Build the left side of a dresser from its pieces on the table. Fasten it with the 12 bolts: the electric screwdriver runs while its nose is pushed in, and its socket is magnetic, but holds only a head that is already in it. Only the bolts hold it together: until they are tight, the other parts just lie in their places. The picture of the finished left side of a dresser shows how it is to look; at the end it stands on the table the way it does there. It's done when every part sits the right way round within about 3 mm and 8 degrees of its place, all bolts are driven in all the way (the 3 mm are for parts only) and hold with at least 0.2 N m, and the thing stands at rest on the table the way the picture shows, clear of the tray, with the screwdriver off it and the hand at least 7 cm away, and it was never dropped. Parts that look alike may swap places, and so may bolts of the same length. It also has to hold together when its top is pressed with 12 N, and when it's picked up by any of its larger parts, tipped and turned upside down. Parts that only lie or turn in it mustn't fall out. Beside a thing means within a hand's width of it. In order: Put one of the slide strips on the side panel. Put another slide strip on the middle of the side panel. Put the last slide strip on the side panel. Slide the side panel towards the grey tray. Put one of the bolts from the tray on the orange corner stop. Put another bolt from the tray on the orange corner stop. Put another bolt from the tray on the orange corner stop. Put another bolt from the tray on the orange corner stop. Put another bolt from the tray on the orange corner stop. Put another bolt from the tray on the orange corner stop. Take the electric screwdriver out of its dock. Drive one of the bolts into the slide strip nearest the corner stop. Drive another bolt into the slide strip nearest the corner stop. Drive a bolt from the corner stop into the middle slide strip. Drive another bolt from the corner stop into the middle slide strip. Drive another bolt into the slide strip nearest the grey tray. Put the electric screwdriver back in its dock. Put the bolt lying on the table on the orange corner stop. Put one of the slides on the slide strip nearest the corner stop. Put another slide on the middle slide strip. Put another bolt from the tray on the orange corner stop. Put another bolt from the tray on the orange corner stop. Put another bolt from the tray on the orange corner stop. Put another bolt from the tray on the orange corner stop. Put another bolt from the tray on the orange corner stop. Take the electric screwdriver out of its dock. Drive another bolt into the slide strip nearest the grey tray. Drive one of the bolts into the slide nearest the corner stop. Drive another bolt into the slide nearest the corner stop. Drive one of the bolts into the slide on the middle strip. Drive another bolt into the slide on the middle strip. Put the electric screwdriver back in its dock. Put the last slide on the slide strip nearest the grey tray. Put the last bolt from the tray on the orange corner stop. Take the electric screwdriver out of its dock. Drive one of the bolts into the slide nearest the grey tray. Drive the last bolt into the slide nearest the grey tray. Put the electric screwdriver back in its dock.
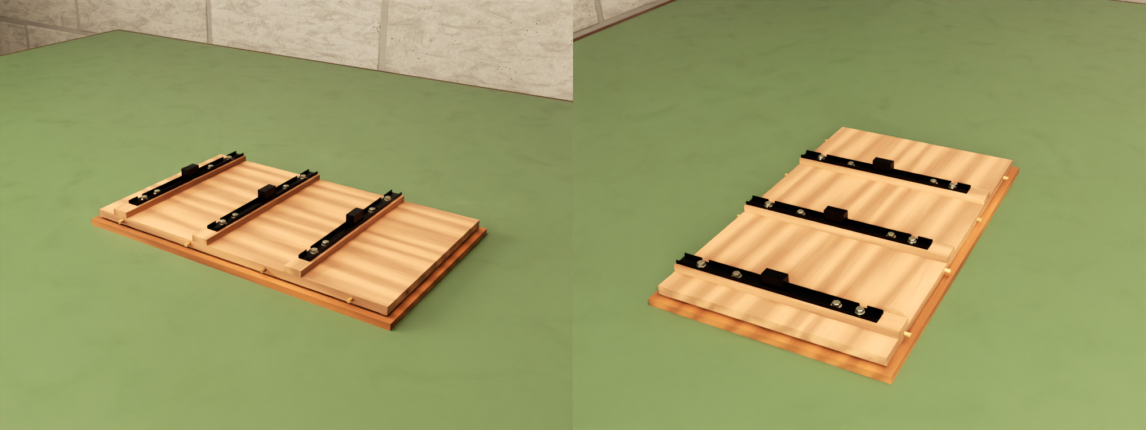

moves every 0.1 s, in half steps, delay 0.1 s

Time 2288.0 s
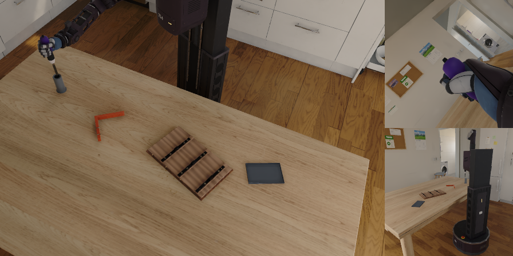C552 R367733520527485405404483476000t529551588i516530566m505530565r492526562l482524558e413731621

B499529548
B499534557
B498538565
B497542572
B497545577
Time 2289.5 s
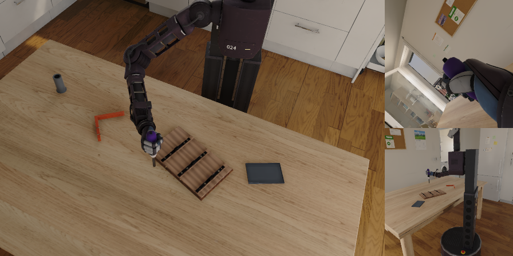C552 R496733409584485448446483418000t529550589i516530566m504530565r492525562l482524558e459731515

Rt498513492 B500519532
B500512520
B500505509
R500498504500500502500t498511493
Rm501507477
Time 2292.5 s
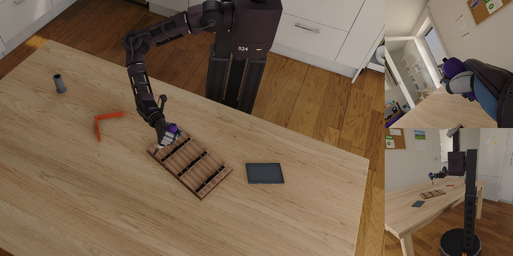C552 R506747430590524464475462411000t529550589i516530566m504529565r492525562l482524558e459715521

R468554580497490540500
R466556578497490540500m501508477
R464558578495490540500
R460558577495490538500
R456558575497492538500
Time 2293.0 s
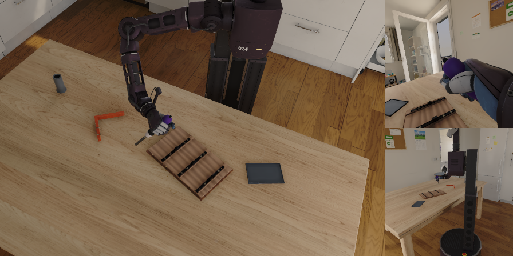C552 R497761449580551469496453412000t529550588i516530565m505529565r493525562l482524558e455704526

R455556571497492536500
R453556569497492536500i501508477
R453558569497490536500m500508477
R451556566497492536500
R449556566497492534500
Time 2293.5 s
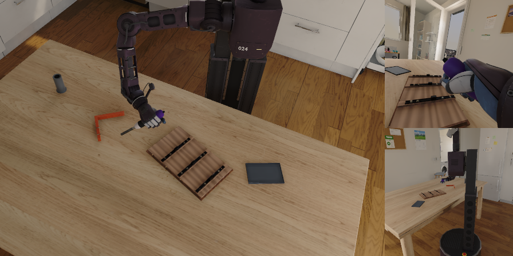C552 R486776466564571472515452413000t530550588i517530565m505529564r493525562l482524558e454700528

R447554564498492532500
R449552560498492530500
R454548553498494528500
R458544545498494526500
R461540537498496522500
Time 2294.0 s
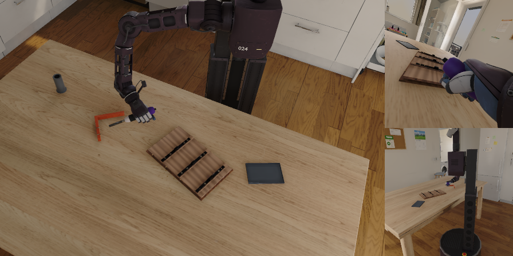C552 R473790482546585474532456416000t530550588i517530565m505529564r493525561l482524558e455704531

R470536528499496516500
R477536516499498510500
R484532505500500506500
R488526499
R494514498i500508477m499508477
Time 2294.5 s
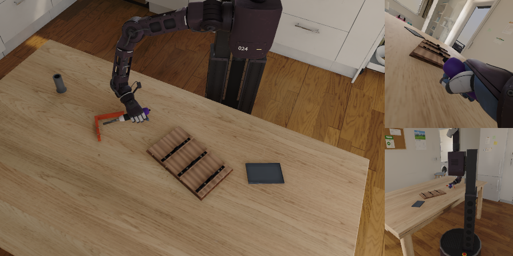C552 R465800488538589473539459418000t530550588i517530565m505529564r493525561l482524558e458712534

hold
hold
Rm500508477
hold
hold
hold
Rt499511493
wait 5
R502498500500500502500
hold
hold
hold
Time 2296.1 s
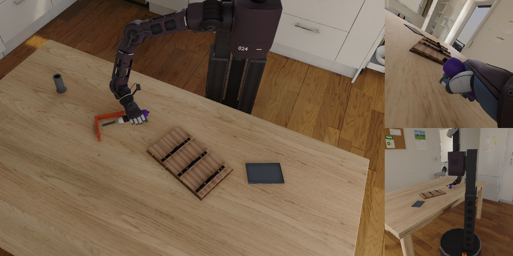C552 R464802488537589473539459418000t530551588i516530565m504529564r493525561l482524558e459715534

Rm501508477
Ri501508477
R498500498
R494504498
R490508495m500508477
R490508495
R492504495
hold
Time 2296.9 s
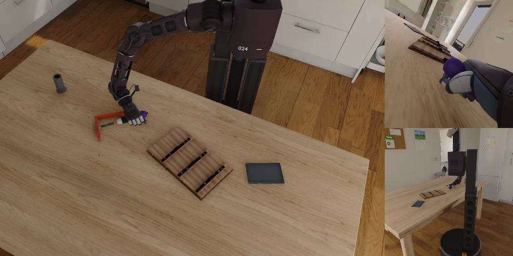C552 R462804487537589473539459418000t530551588i517529565m505529564r493525561l482524558e460718534

hold
hold
hold
hold
hold
Ri500508477
hold
Rm499508477
hold
hold
Rt498510494m500508477
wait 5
R500498498
R498498496
hold
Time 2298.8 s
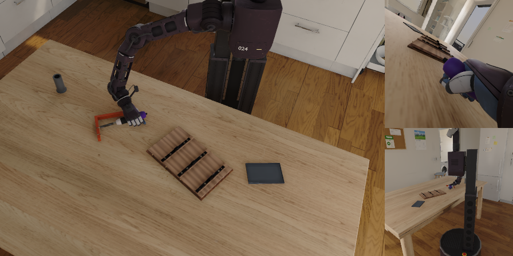C552 R462804487537589473539459418000t530551588i516530565m504529564r493525561l482524558e460718533

hold
Rr498511476
Rt499510494
R500496500
hold
Rr499511476
hold
Rm501508477
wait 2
R502498500r499511476
Rm500508477
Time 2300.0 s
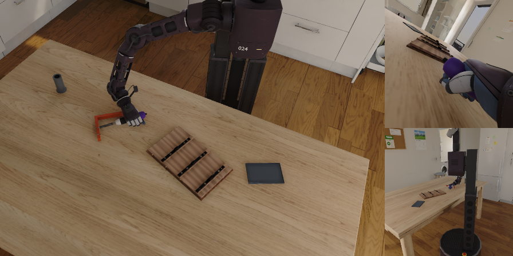C552 R461804486537589473539459418000t530551588i516529565m505529564r492525561l482524558e460719533

Ri501508477
hold
Rr500511476
hold
hold
R502498500
hold
Rr499511476
hold
hold
hold
Rl501509478
Ri500508477
Rm499508477
hold
hold
hold
Rm500508477
Rr498511476
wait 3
Rr499511476
hold
hold
R502496500
hold
hold
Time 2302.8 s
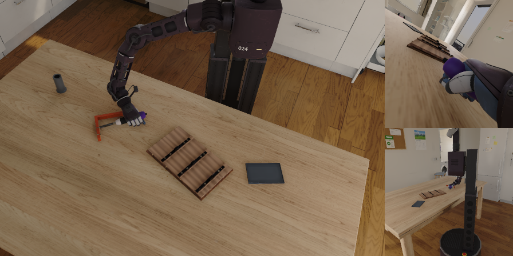C552 R461804486537589473539459418000t530551588i516529565m504529564r492525561l482524558e460719533

hold
Rm501508477
Rr500511476
hold
Rm500508477
hold
Rr499511476
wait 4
Rl502510478
hold
Rl501510478
hold
hold
hold
Rt498510494
R500498500
Rr498511476
R500498498m499508477
R498498498
hold
Rm500508477r499511476l500511478
R500500500
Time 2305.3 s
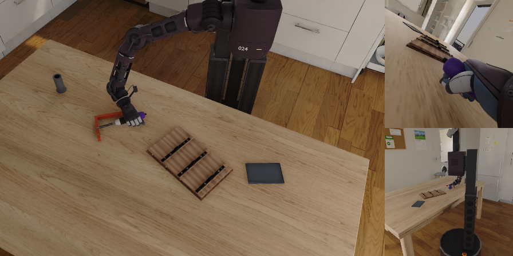C552 R461804486537589473539459418000t530551588i516529565m504529564r492525561l482524558e461719533

hold
R500498498
R500496498
hold
hold
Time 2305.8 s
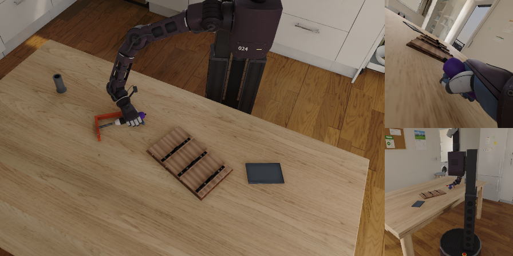C552 R460804486536589473539459418000t530551588i516529565m504529564r492525561l482524558e461719533

hold
hold
Rr500511476
hold
hold
Ri501508477
hold
Rr499511476
hold
Rm501508477
hold
hold
Rm500508477
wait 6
Rl499511478
Ri500508477
Rl500511479
Rr498511476
hold
hold
Rl500510479
Rm499508477r499511476
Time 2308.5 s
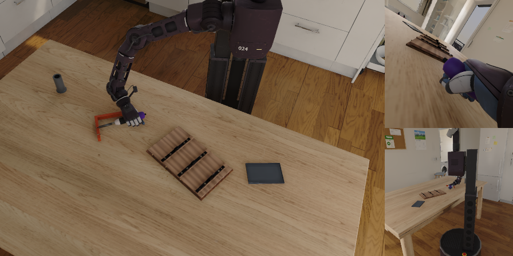C552 R460804486536589473539459418000t530551588i516529565m504529564r493525561l482524558e461719533

hold
Rt499510494
Rm500508477l501510479
hold
hold
Rl500512478
Rl500511478
Rr500511476
hold
hold
hold
hold
Rr499511476
hold
hold
hold
hold
Rm501508477l501511478
Rt498510494l500511478
hold
Rm500508477
Rl501511478
Rl500511478
hold
hold
Rl501511478
Rl500511478
hold
Rr498511476
Rl501511478
Rl500511478
hold
Rr499511476
Rl501511478
hold
Rl500511478
Ri501508477m499508477
hold
hold
Rm500508477
hold
Rr500511476l501511478
hold
hold
Rl500511478
Rr499511476
hold
hold
hold
hold
hold
hold
Ri500509477
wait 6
Rm501508477
hold
Rr498511476
Rm500508477
hold
hold
Rr499511476
R500488500
R502476498e493482508
R511460491500500496500
R525450482499504492500
R543450465499508486500
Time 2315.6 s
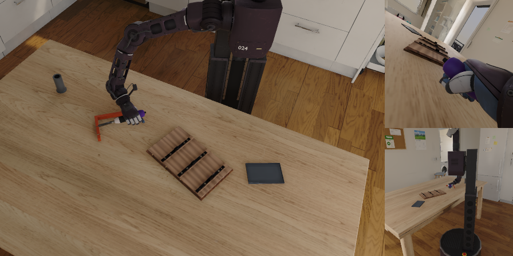C552 R461800485538588473538458417000t530551588i516529565m505529564r492524561l482524558e459716534

R560454450498510480500
R571458439496512476500i501508477
R573458437496514474500l501511478
R571458435496514474500t499510494r500511476l500511478
R569456433494514473500
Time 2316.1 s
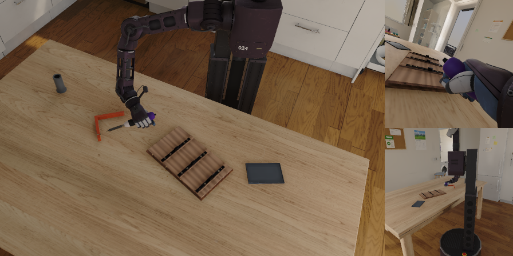C552 R476789472551580467521451415000t530551588i517529565m505529564r492524561l482524558e457709533

R567454431494514471500
R567452433496516472500l501511478
R569452431496516472500l500512480
R569452431496516472500
R567454431494516469500m499508477
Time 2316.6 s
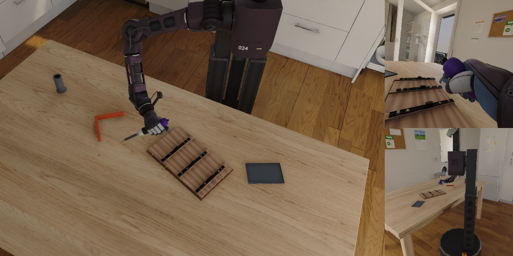C552 R493778455564564457498445416000t530551588i517529565m505529564r493523560l482522556e458712532

R563454431494516469500r498513478
R561456430494518469500
R560454426496518468500t498510494m500508477
R560456424494518467500l500513481
R558454422495520465500l501513481
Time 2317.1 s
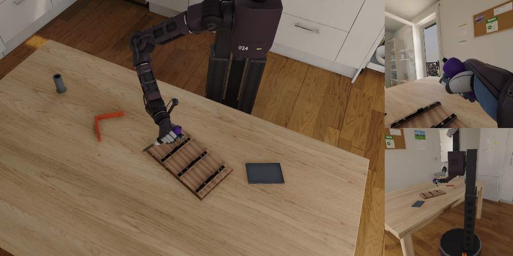C552 R508766437572543445472446420000t530551588i517529565m504529564r493523560l482522556e463724531

R558456422495520463500
R556456420495522462500
R554460418495522462500l501511481
R554462420495522462500l501511482
R552464424495522462500
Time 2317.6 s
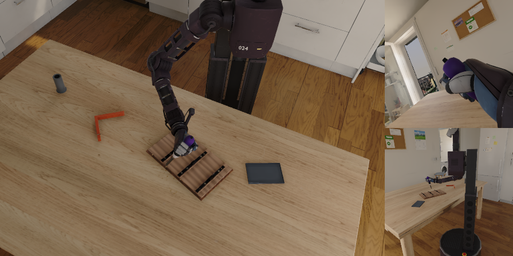C552 R521755418571517432444456430000t530551588i516529565m504528564r493523560l483523556e481746526

R552468428495522462500r499513479
R545476435497522464500
R540482443497520466500m501508477
R534490452498516472500l501511482
R529498460498514476500
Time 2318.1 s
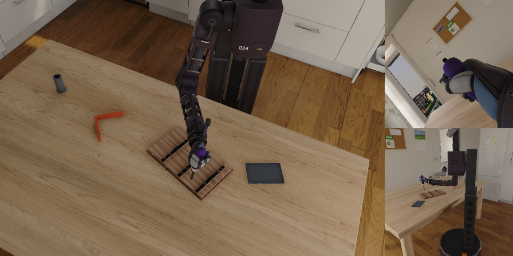C552 R531748401561492421422475442000t530551588i516529565m505528564r493523560l483523556e511760515

R518508475499510484500
R511516489l501511483
R504514498r498513479
R502508500
hold
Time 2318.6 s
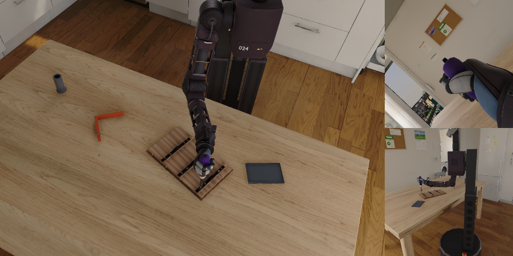C552 R533750396555486418417482447000t530551588i516529565m505529564r493523560l483523557e518760509

Ri500509477m500508477l500511483
hold
R502498502
Rr499513480
hold
hold
Rl500510482
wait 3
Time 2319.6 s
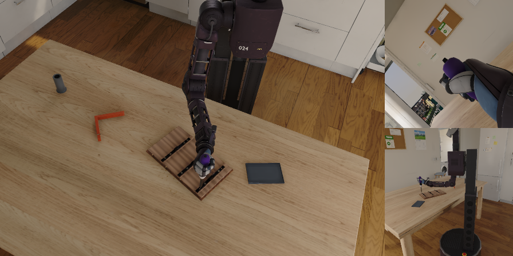C552 R533750396556486418417482447000t530550588i516529565m505529564r493523560l482523557e518760509

hold
hold
Rr498513480
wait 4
R500502502
R500504504
R498504504
R498504502
R500502502r499513481
hold
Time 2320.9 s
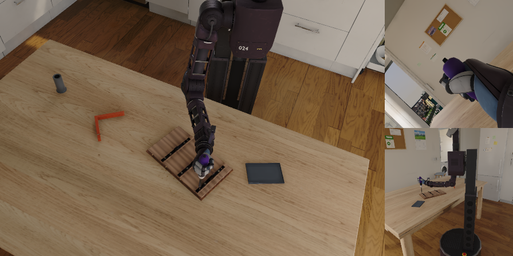C552 R533751397556486418417482447000t530550588i516529565m505529564r493523560l482523557e517760509

hold
Rl501510482
hold
hold
hold
hold
hold
hold
Ri501509477
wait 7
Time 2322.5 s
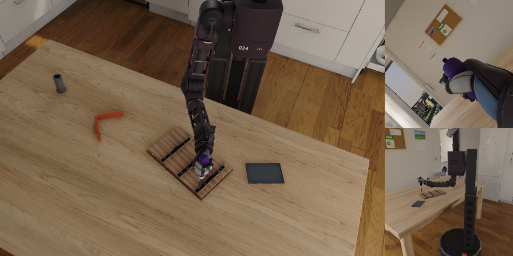C552 R533752397556486418417482447000t530550588i516529565m505529564r493523560l482523557e517760509

hold
R502498500
hold
R504498500
hold
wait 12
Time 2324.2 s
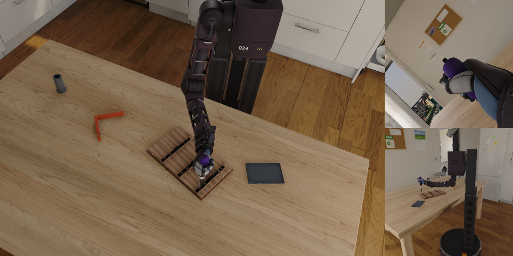C552 R533751397556486418417482447000t530550588i516529565m505529564r493523560l482523557e517760509

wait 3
R502500500
R502502500i500509477
R502506500
R502508500
R502510500
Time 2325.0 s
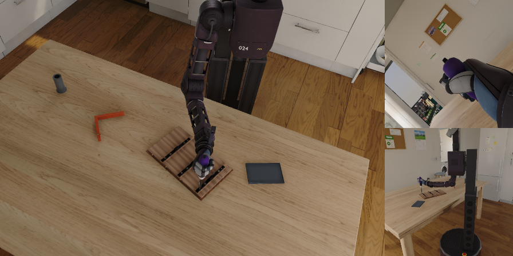C552 R533752397556486418417482447000t530550588i516529565m505529564r493523560l482523557e517760509

R502510500
R502510500
R502510502
R502510502
R504512500m501508477
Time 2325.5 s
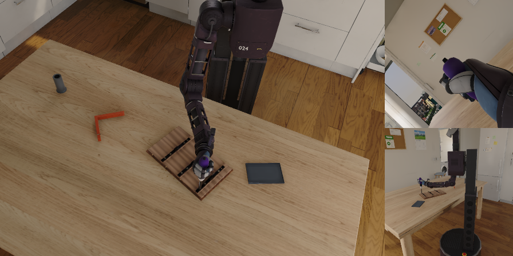C552 R533754397555486418417482447000t530550588i516529565m505529564r493523560l482523557e516759508

hold
hold
R504506498
hold
hold
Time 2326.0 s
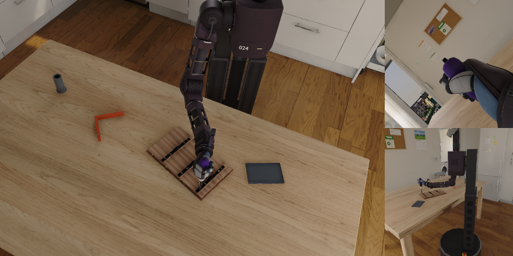C552 R533755396556487418417482447000t530550588i516529565m505529564r493523560l482523557e516759508

R502506500m500508477
hold
Rr498513480
R504506500
hold
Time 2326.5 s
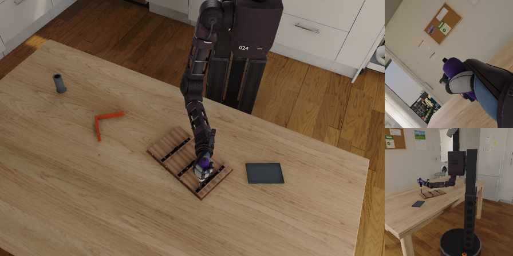C552 R533756396556487418417482447000t530550588i516529565m505529564r493523560l482523557e516759508

R504506502
hold
R502506502
Rr499513480
R500508500l500510482
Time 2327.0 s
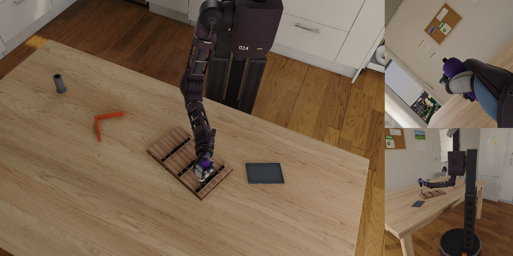C552 R533756397556487418417482447000t530550588i516529565m505529564r493523560l482523557e516759508

hold
R500506498i501509477
hold
R502506500l500512481
hold
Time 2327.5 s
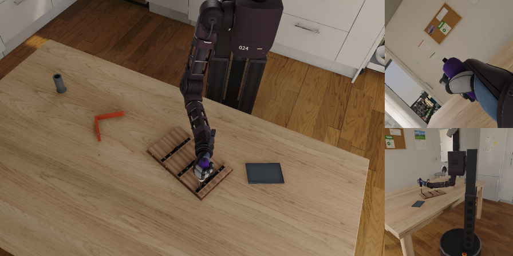C552 R533756396556487418417482447000t530550588i516528565m505529564r493523560l482523557e515759507

hold
R502508500l500512482
hold
hold
hold
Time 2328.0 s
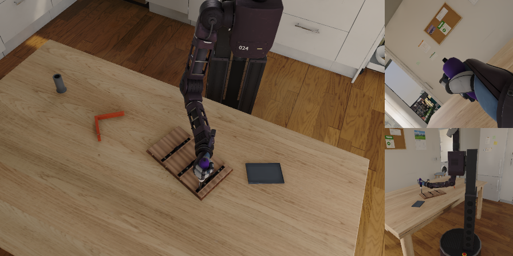C552 R533756396556487418417482447000t530550588i516528564m505529564r493523560l482523556e515759507

hold
hold
hold
R502508500
hold
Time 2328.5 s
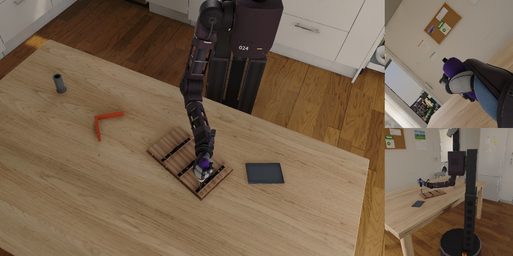C552 R533756396556487418417482447000t530550588i516528564m505529564r493523560l482523556e515759507

R502506500
hold
hold
hold
R504508500
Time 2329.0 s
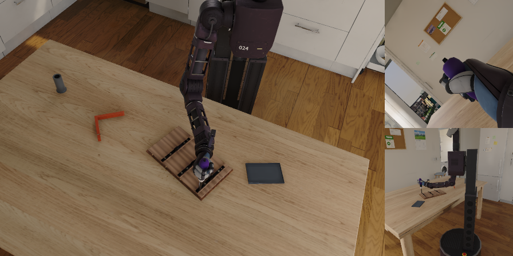C552 R533757396556487418417482447000t530550588i516528564m505529564r493523560l482523556e515759507

hold
R504506500
R502506500
Ri500509478
hold
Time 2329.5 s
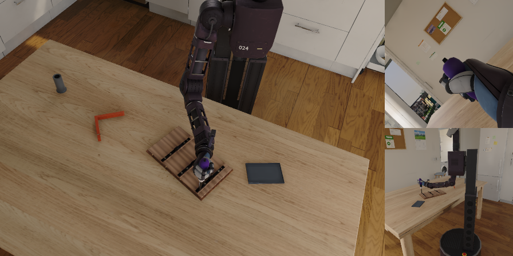C552 R533757396556487418417482447000t530550588i516528564m505528564r493523560l482523556e515759507

hold
hold
Rr498513481
R502508500
Rl501512482
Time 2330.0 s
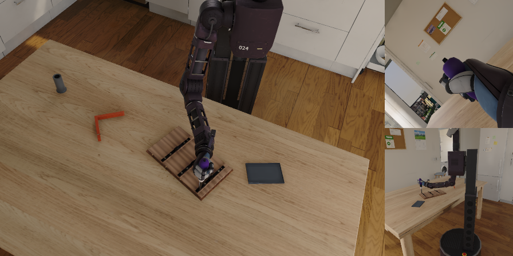C552 R533757396556487418417482447000t530550588i516528565m505528564r493523560l482523556e515759507

Rl500512483
R504506500
hold
hold
hold
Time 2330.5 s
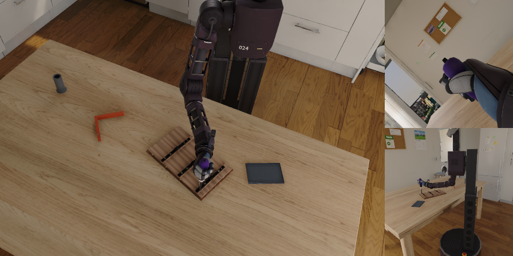C552 R533757396556487418417482447000t530550588i516528565m505529564r493523560l482523557e515759507

hold
hold
R502508500
hold
Rm500508477
